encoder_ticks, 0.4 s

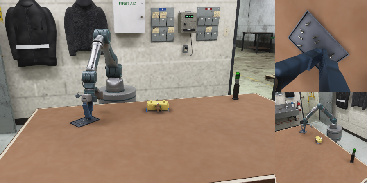R joints -13 37 95 -2 34 -82, 657 136 18, 23 3 -97, -97 -11 -23, 0. Torso joints 17. Base. Camera 1722 885 550, -89 -36 -28, -36 93 -2
1903,2469,3129,2020,2438,1116,0,17,0,0,2048

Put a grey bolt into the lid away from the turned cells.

1903,2469,3121,2026,2462,1110,4,17,0,0,2048
